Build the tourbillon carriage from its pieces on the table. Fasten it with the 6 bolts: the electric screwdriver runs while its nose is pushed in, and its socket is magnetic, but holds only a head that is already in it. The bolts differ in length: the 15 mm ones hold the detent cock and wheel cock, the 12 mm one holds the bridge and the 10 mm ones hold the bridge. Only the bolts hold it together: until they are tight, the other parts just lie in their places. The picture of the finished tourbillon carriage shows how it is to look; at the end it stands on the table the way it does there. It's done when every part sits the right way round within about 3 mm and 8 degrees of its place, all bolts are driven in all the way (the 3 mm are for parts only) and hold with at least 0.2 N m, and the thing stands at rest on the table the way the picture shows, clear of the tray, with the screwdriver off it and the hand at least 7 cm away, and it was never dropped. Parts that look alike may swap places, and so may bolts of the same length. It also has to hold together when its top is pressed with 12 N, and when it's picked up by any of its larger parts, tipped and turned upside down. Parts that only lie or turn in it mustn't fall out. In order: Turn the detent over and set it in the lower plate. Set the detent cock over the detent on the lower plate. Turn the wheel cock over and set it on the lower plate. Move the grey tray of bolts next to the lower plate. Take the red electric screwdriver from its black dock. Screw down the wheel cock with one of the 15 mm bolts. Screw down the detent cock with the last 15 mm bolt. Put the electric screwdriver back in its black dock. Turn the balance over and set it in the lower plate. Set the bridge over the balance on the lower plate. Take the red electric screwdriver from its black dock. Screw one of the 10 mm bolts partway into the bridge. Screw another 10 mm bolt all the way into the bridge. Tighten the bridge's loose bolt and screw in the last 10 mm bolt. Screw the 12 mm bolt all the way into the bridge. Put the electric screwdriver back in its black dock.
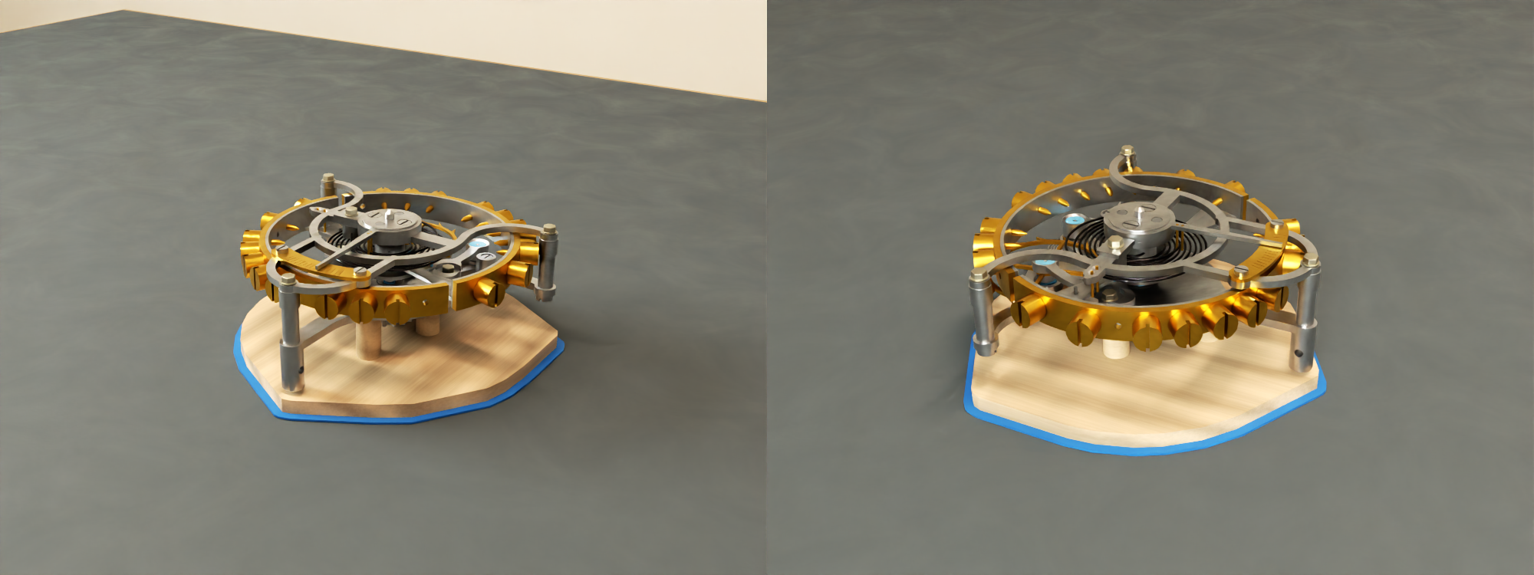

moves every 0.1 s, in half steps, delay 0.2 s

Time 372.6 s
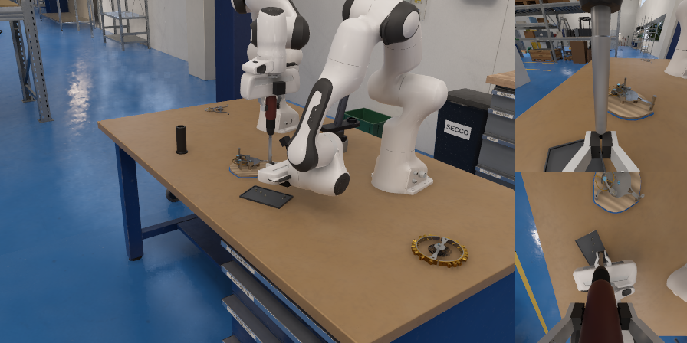C524 R513607615501600498583500556035e503531733 L513654614431511572572500569002e583534592

R498502500
hold
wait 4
Re512498500
hold
R500502502 L500498500500500500514
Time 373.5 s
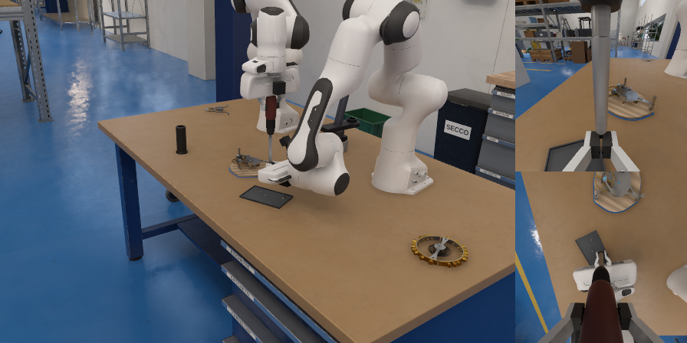C524 R513607614502600498583500556035e504531733 L512653614431511572572500569002e584534592

R500500502 L500498500500500500512
hold
R500498500
hold
hold
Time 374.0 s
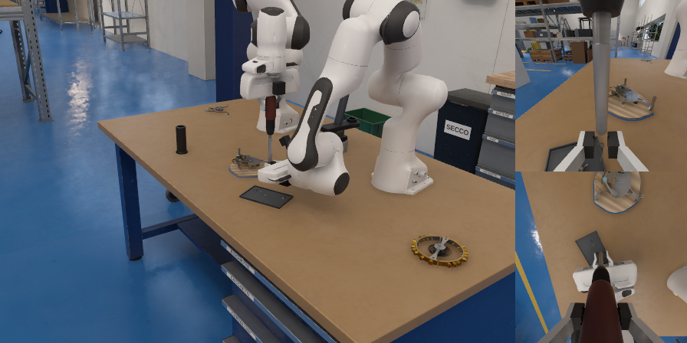C524 R512607615501600499583500556035e505531733 L512653614431511572572501569014e584534593

R500494500
R500488500
R500478500
R500468498
R500464498
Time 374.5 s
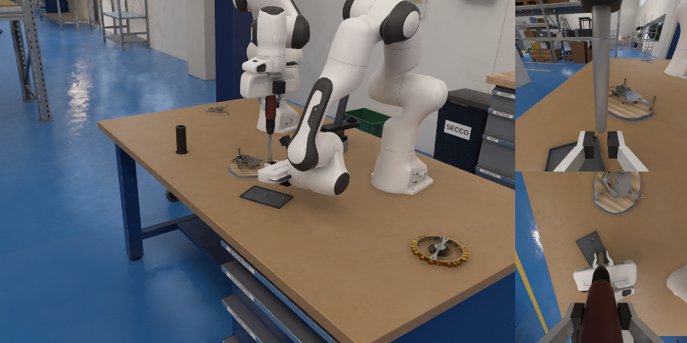C524 R512606615501600499583500556035e505530733 L512653614431511572572500569014e584534593

R502476500
hold
hold
hold
hold
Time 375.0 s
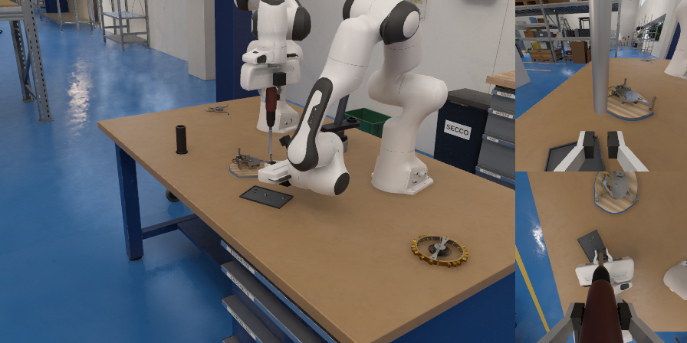C524 R513600615501600498583500556035e505530734 L512653614431511572572500569014e584534593

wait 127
R495498507 L505500493498500500500
R485498517 L517498482494500501500
R470498536 L525498473475504507500
R454498558 L528502468444510515500
R443500574 L519504474419518522500
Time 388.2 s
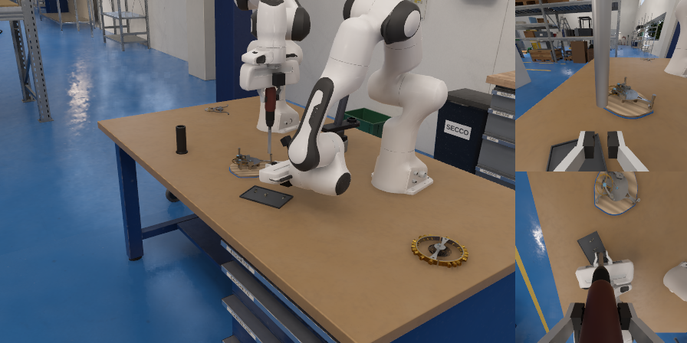C524 R511601617501600498583500556035e505528737 L515653612431513571572503569014e586532593

R438502579502500500500 L509506486409526522500
R437504582 L501508496409536522500
R435504582 L498508498411544522500
R435504584 L496508499412550521500
R435502586 L492506502417556523500
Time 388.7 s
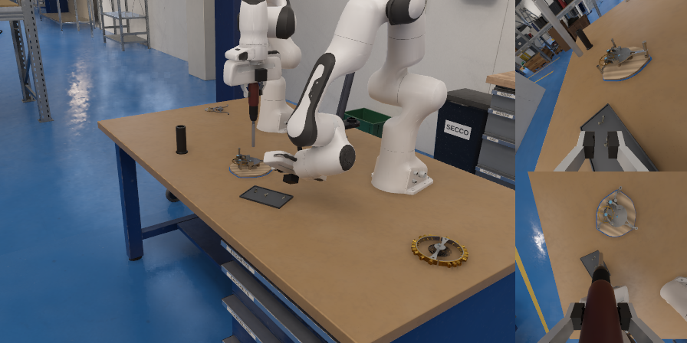C524 R497602634501600499583500556035e508520751 L518655607439546564577553536014e590524606

R437500584 L493506504423562523500
R437498582502500502500 L492506502427566523500
R437500582 L492508502431572522500
R437500582 L492508502437576521500
R439502581 L493508504441580520500
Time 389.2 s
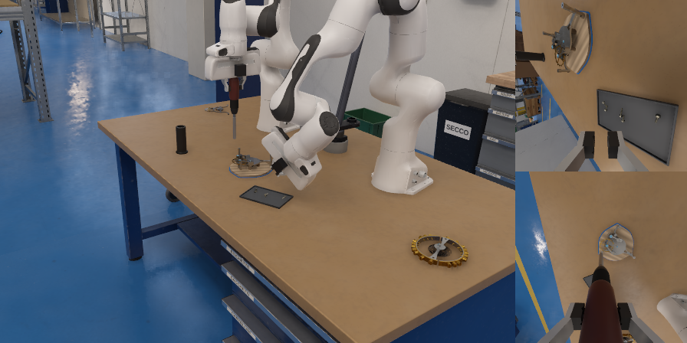C524 R481603656501600499583500556035e517515765 L517656607454575548558566452014e591520616

R440502579 L493506504444582517500
R450502567 L493506504448584516500
R465502548 L492506502454588515500
R481500526 L492506502458590512500
R490498510 L492506502459590510500
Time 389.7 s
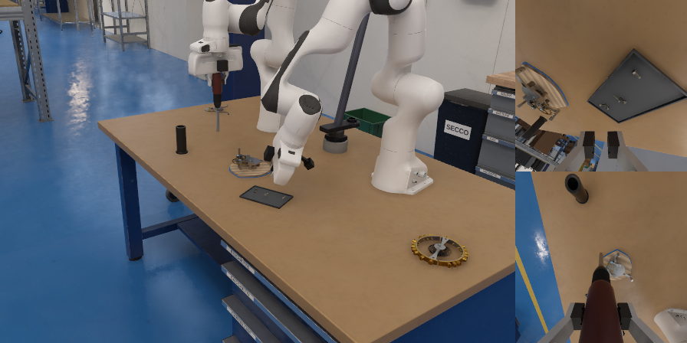C524 R464604677501600499583500556035e523513775 L515658607470590530484527405014e589521620

L494506501461592510500
R500498500 L494508501465592507500
L494508501468592504500
L494508503472594501500
L496508501473596499500
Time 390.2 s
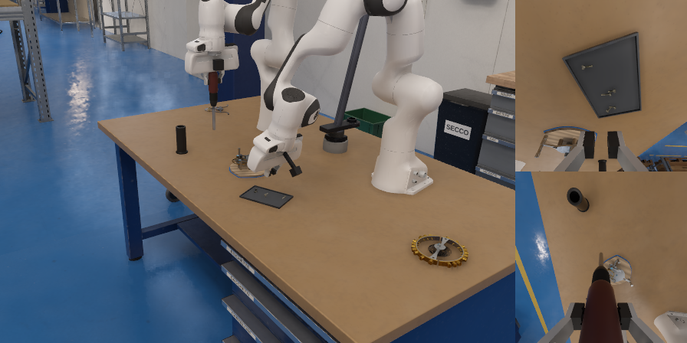C524 R462604680501600500583500556035e523513775 L513660607483597517415494447014e586522620

L496510501475596497500
L494514501478594494500
L494518501482592491500
L496526499486570493500
L498534498493534495500
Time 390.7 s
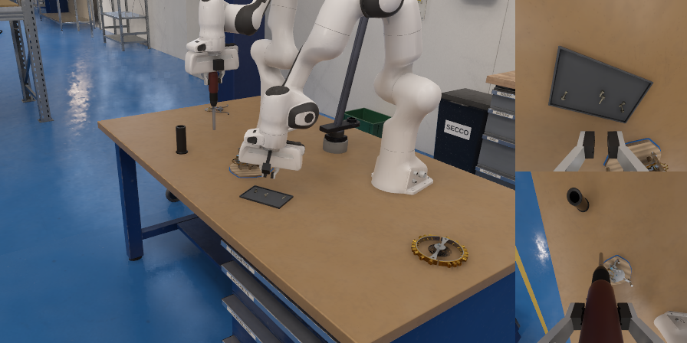C524 R462604680501600500583500556035e524513775 L512663608496600505406495533014e582524620

L500532498
L500516498500500500500
hold
hold
hold
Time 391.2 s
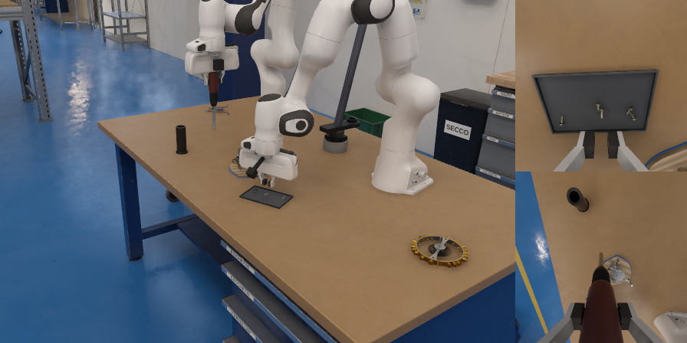C524 R462604680501600500583500556035e523513775 L512669607500600500417500555014e578527619

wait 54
L502504502500500500496
L502514502
L503520504
L501522504
L501518504500502502500
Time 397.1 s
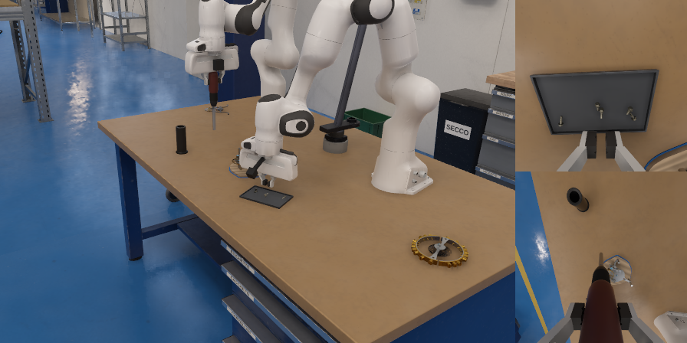C524 R462604680501600500583500556035e524513775 L512671607500600500417500555010e576528618

L500518502
L500514500
L500514500
L500512498
L500510500
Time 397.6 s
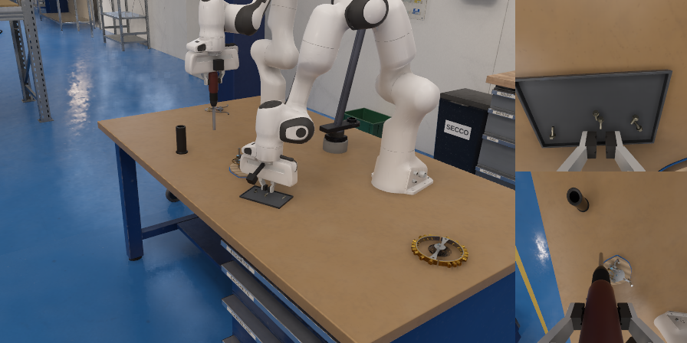C524 R462604680501600500583500556035e524513775 L512675608499600501417499556010e573531617

L500508500
hold
L500504500
L500502500
L502502500500500500497
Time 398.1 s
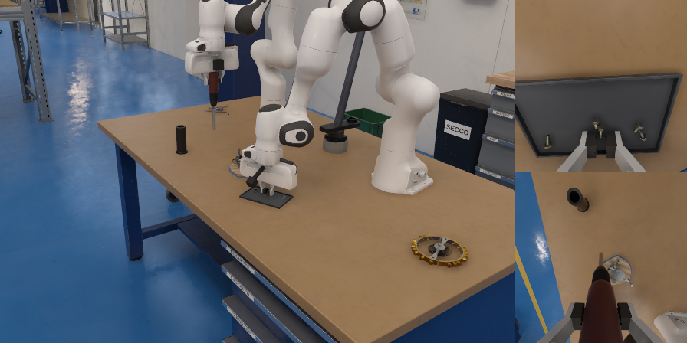C524 R462604680501600500583500556035e524513775 L512677608499600501417499556010e571532617

hold
L500502500500500500497
L498500502500500500497
L500500500
hold
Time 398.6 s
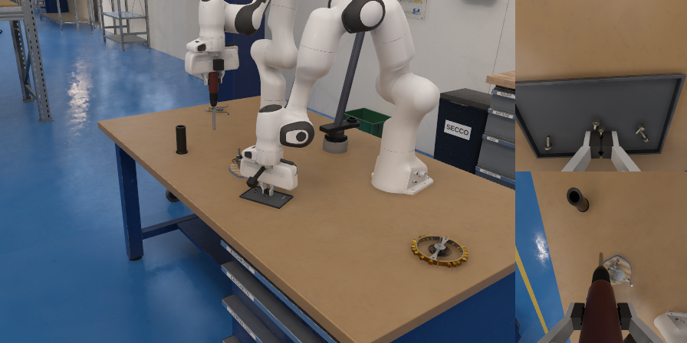C524 R462604680501600500583500556035e524513775 L512677608499600501417499556003e571532617

hold
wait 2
Le511504461
hold
hold
R500498500
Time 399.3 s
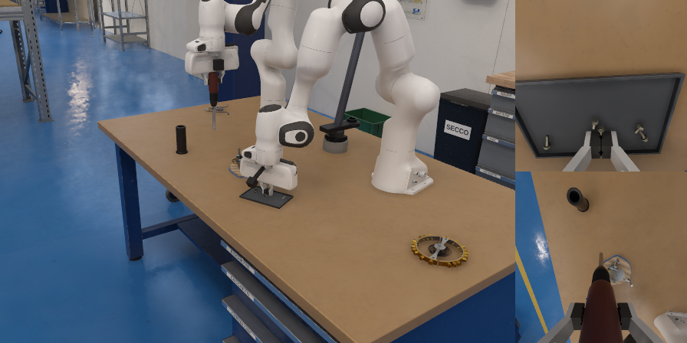C524 R462604680501600500583500556035e524513775 L512677608500600499417500555002e572532613

hold
hold
hold
R500498500
hold
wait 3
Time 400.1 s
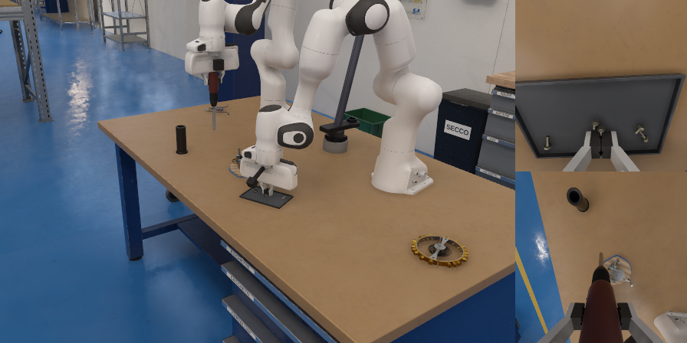C524 R462604680501600500583500556035e524513775 L512677608499600501417499556002e572532612

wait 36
R500492492 L500490500
R500484480 L502472502
R498468460 L502450502500486500500
R498452439 L504432499500462500500
R499438423 L504438497502436500500
R502432416 L506458497502416500500
R507432413 L508482498506404499500
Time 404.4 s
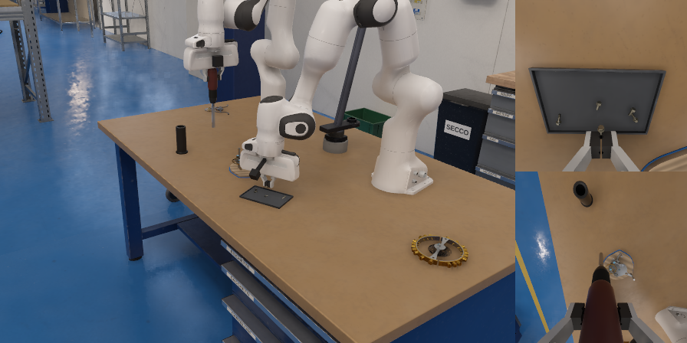C524 R462596670501600500583499556035e518514770 L513666608498600500408498540002e582525616

R511436412 L508488498511402504500
R515440409 L507492496516402507500
R519444409 L506494497520404506500
R529452409 L508496498524406506500
R543460406 L506492497527406505500
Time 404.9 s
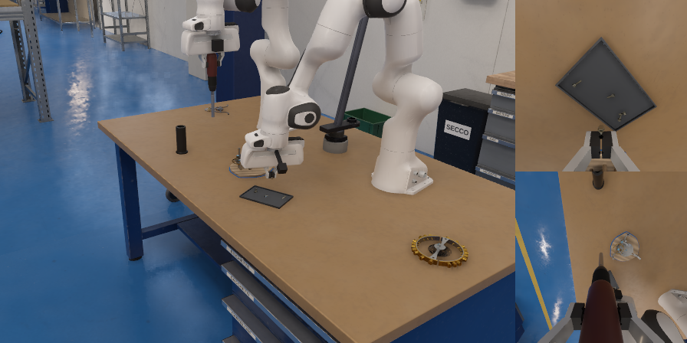C524 R465580647501600500583499556035e507518757 L514662607493599507411497454002e586522619

R556478412 L506492497531406502500
R570496421 L506494499536408499500
R581518437498500498500 L506494501540410496500
R585536455 L506492499544410493500
R585550467 L506490499547412491500
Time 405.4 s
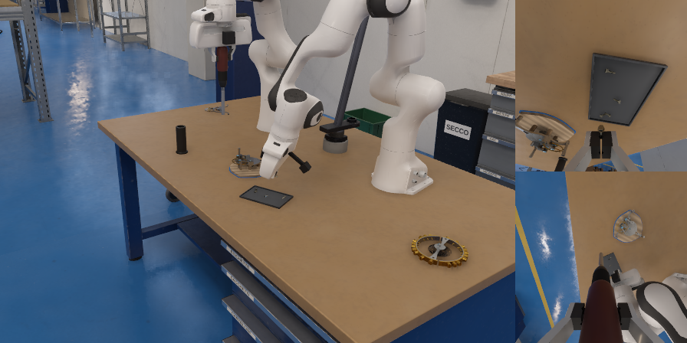C524 R476573627501600500583499556035e502525744 L516660607479596520469513406002e588521617

R590556470 L506490499551416490500
R588556472 L506492499555418487500
R587556475 L506494499560420484500
R575552479 L506492497564424483500
R562548486 L506490497568430481500
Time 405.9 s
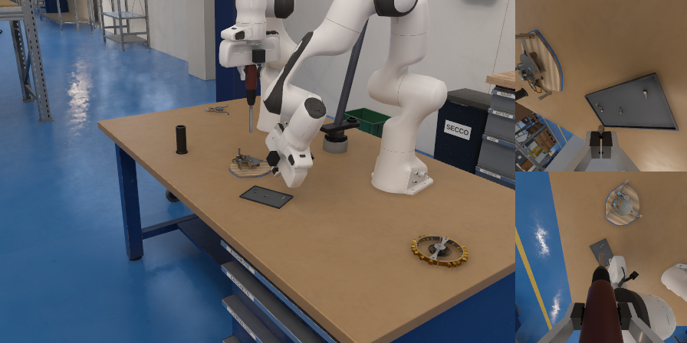C524 R501587616501600499583499556035e505529736 L517658607462584539550555433002e592520614

R539542490 L506490499571436480500
R522538496 L508492498575440477500
R500528500 L508490498581446478500
L508490498586452479500
L504490501590462482500
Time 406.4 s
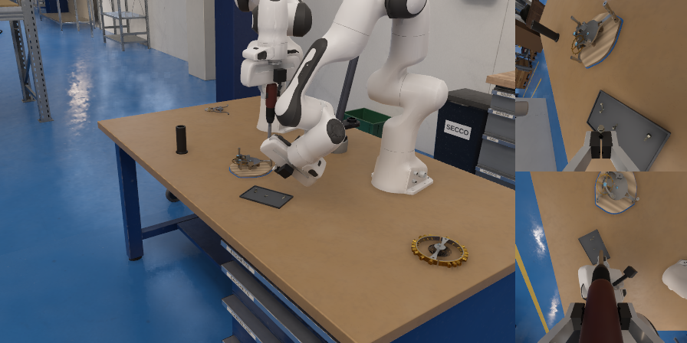C524 R513599614501600499583499556035e506531733 L519655607445561557580558515002e594522607

L503490504595470485500
L494492511586480489500
L478496525567488491500
L470502534544494495500
R500498500 L470506534
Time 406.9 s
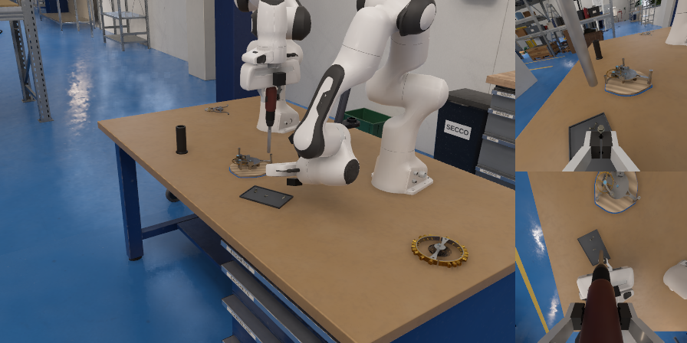C524 R512600614501600499583499556035e506530733 L518653608432520571573511567002e592532589

L478506525504500501500
hold
hold
R500498500
hold
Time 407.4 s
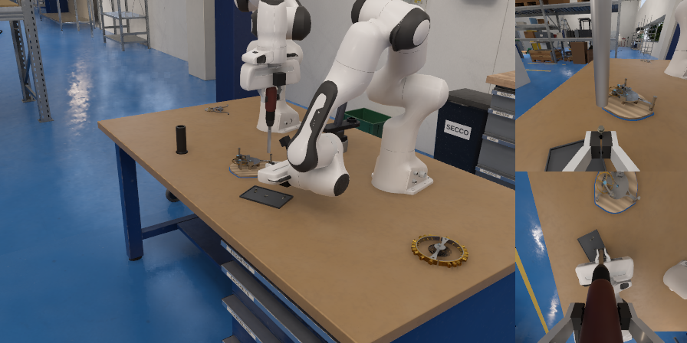C524 R512600614501600499583499556035e506531733 L512653614431510572572500569002e589536586

hold
L500500500
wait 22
R500502502
R498512502498500498500
R498520502493500497500
R498522502493500495500
R500516502
R500512500
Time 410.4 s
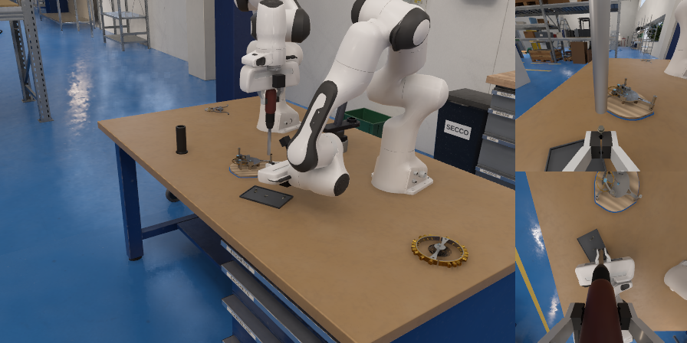C524 R512603614503600496583500556035e505530734 L512653614431511572572500569002e589536586

R500506500
hold
hold
hold
hold
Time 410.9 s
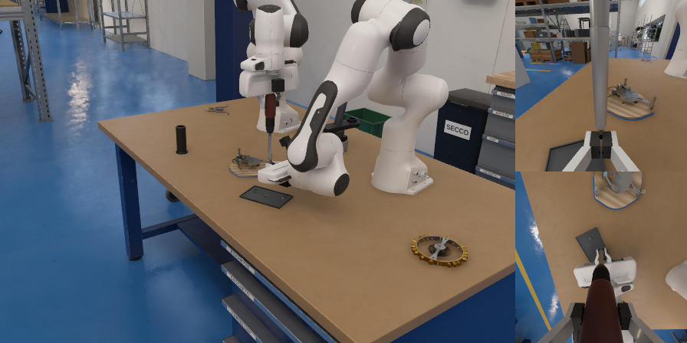C524 R512605614504600495583499556035e505530734 L512653614431511572572500569002e589536586

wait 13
R502500500
hold
R502504500
R500506500
R500508500
R500508500 L500498500
R500510500
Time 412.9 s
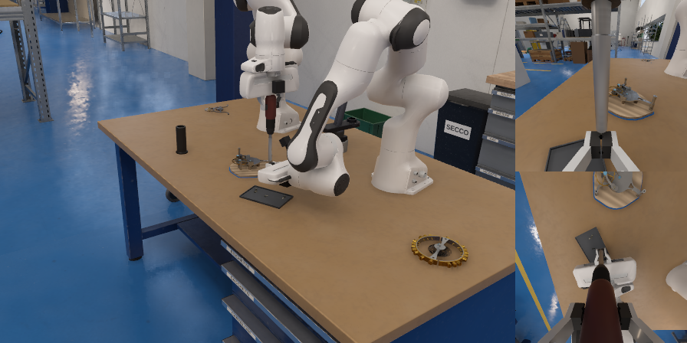C524 R512607614504600495583499556035e505530734 L512654614431511572572500569002e589536586

R500512500
R498512500
R498514500
hold
R500510500498500498500
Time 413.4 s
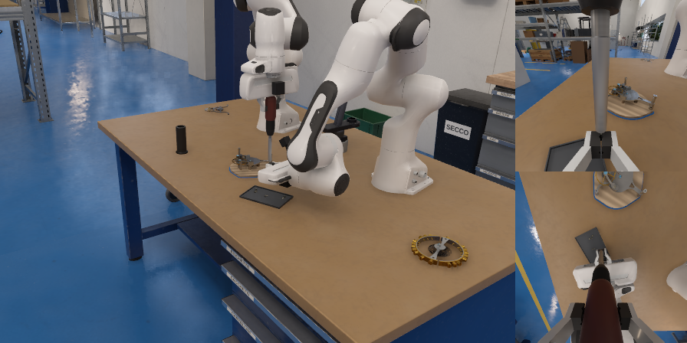C524 R512608614504600496583499556035e505530734 L512654614431511572572500569002e589536586

hold
hold
R502504500
R500500500500500500500
hold
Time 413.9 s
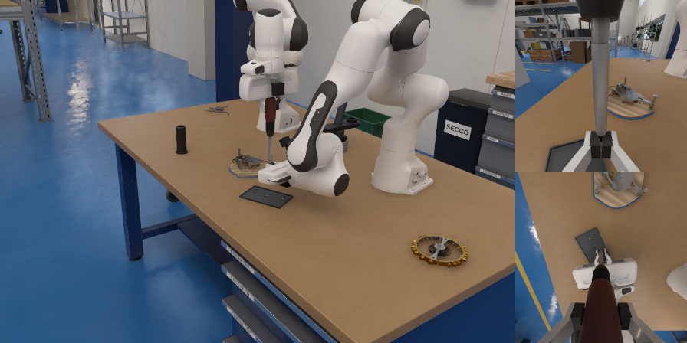C524 R512608614504600495583499556035e505530734 L512654614431511572572500569002e589536586

hold
hold
hold
hold
hold
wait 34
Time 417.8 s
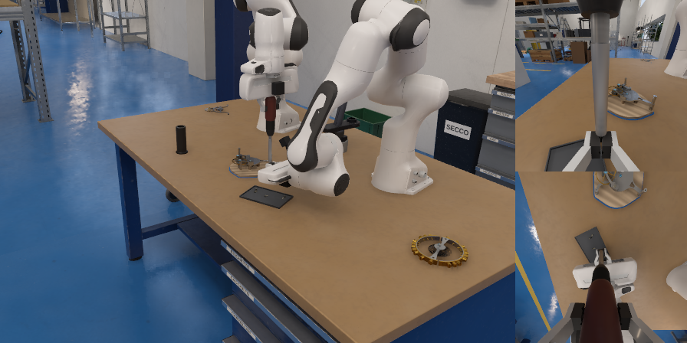C524 R512608614504600495583499556035e505530734 L512654614431511572572500569002e589536586

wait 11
L500500500500500500515
R500502500 L500500500500500500512
R500500502 L500498500
hold
R500498500
hold
R500494500
R500488500
